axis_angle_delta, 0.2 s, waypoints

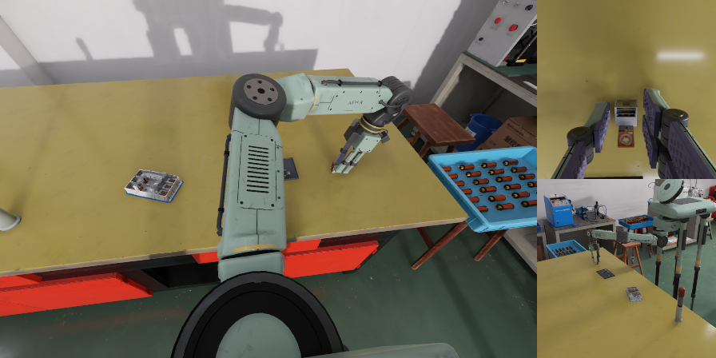R 686 -302 31, 0 25 -97, -100 1 0, 31. Base. Camera 232 -9 542, 63 -7 -77, -11 -99 0

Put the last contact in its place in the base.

position: -0.1 0.1 -0.6; rotation: -0.79 -0.61 0.03 0.4
base: 0.0 0.0 0.0
